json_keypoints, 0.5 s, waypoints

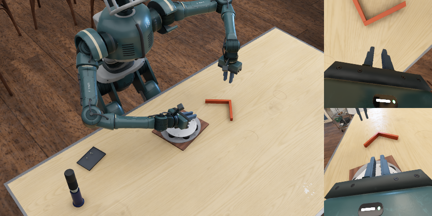R 458 47 72, 0 92 -39, 100 0 2, 14. L 409 340 98, 0 0 -100, -98 -20 0, 22. Base. Camera 1393 -872 1432, -55 44 -71, 64 77 -2
{"right": {"points": [457.8, -63.7, 118.5, 441.0, 46.8, 71.6, 475.2, 47.0, 72.2]}, "left": {"points": [409.1, 339.6, 217.9, 388.7, 335.5, 97.9, 429.7, 343.9, 98.0]}, "base": [0.0, 0.0, 0.000]}

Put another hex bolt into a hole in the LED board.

{"right": {"points": [432.6, -125.5, 155.6, 411.4, -27.1, 86.2, 456.1, -21.1, 96.6]}, "left": {"points": [409.0, 339.4, 218.0, 388.7, 335.4, 98.0, 429.6, 343.8, 98.0]}, "base": [0.0, 0.2, 0.000]}
